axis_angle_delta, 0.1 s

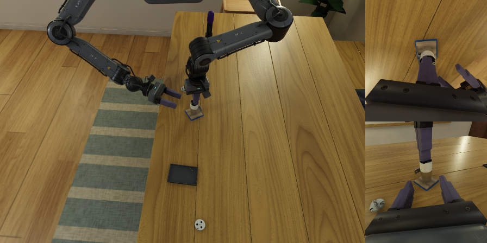R 387 -8 60, 36 91 -20, 93 -34 14, 60. L 419 77 92, 0 0 -100, 16 -99 0, 0. Base. Camera 1116 -11 918, -58 3 -81, 5 100 0

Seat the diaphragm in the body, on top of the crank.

right position: 0.0 0.0 0.0
left position: -0.1 0.4 -0.3; rotation: 0.95 0.30 -0.04 0.5
base: 0.0 0.0 0.0
